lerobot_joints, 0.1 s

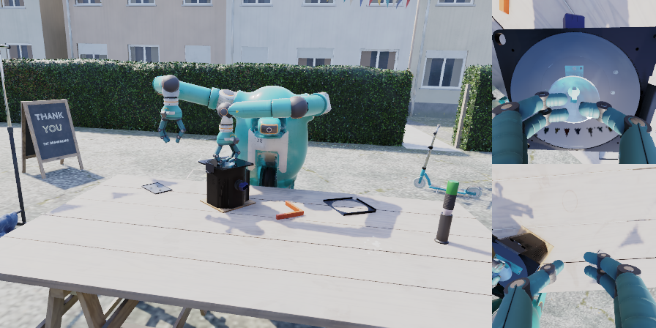R joints 77 93 -60 107 104 -93 125, 397 -390 297, 0 1 -100, -2 -100 -1, 29, tips 0 -24 145, 12 23 147, -12 23 147. L joints 102 7 -78 80 95 -85 -130, 335 -163 190, -4 1 -100, 73 -68 -3, 13, tips 0 15 127, 12 -17 129, -12 -14 129. Torso joints 489. Base. Camera 1785 160 587, -95 -15 -26, -17 99 3
{"right_j1.pos": 77.4, "right_j2.pos": 93.0, "right_j3.pos": -59.9, "right_j4.pos": 107.1, "right_j5.pos": 103.8, "right_j6.pos": -93.3, "right_j7.pos": 124.8, "right_grip.pos": 23, "right_thumb_x.pos": 0.0, "right_thumb_y.pos": -23.7, "right_thumb_z.pos": 145.3, "right_index_x.pos": 11.5, "right_index_y.pos": 22.5, "right_index_z.pos": 146.7, "right_middle_x.pos": -11.5, "right_middle_y.pos": 22.8, "right_middle_z.pos": 146.9, "left_j1.pos": 101.9, "left_j2.pos": 6.7, "left_j3.pos": -78.3, "left_j4.pos": 79.7, "left_j5.pos": 94.9, "left_j6.pos": -84.9, "left_j7.pos": -130.0, "left_grip.pos": 10, "left_thumb_x.pos": 0.0, "left_thumb_y.pos": 14.9, "left_thumb_z.pos": 126.8, "left_index_x.pos": 11.5, "left_index_y.pos": -16.5, "left_index_z.pos": 128.7, "left_middle_x.pos": -11.5, "left_middle_y.pos": -14.1, "left_middle_z.pos": 128.9, "t1.pos": 488.6, "forward.pos": 0.0, "left.pos": 0.0, "turn_left.pos": 0.0}

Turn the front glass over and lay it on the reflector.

{"right_j1.pos": 77.4, "right_j2.pos": 93.0, "right_j3.pos": -60.0, "right_j4.pos": 107.1, "right_j5.pos": 103.8, "right_j6.pos": -93.3, "right_j7.pos": 124.8, "right_grip.pos": 23, "right_thumb_x.pos": 0.0, "right_thumb_y.pos": -23.3, "right_thumb_z.pos": 145.5, "right_index_x.pos": 11.5, "right_index_y.pos": 22.1, "right_index_z.pos": 146.5, "right_middle_x.pos": -11.5, "right_middle_y.pos": 22.7, "right_middle_z.pos": 147.0, "left_j1.pos": 101.9, "left_j2.pos": 6.6, "left_j3.pos": -78.3, "left_j4.pos": 79.6, "left_j5.pos": 94.9, "left_j6.pos": -84.9, "left_j7.pos": -130.1, "left_grip.pos": 15, "left_thumb_x.pos": 0.0, "left_thumb_y.pos": 19.8, "left_thumb_z.pos": 129.8, "left_index_x.pos": 11.5, "left_index_y.pos": -18.3, "left_index_z.pos": 130.7, "left_middle_x.pos": -11.5, "left_middle_y.pos": -18.0, "left_middle_z.pos": 130.9, "t1.pos": 488.6, "forward.pos": -0.1, "left.pos": 0.2, "turn_left.pos": 0.0}
